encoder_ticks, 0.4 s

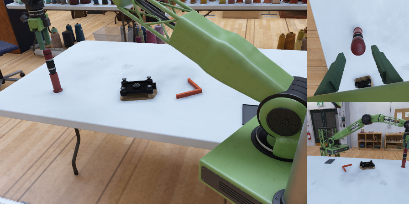R joints -12 59 45 1 75 -33, 1115 225 242, 1 1 -100, 70 -71 0, 58. Torso joints 616. Base. Camera -161 654 653, 66 -55 -52, -67 -74 -7
1913,2720,2559,2056,2898,1675,58,616,0,0,2048

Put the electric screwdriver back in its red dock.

1913,2717,2540,2056,2922,1675,58,616,0,0,2048
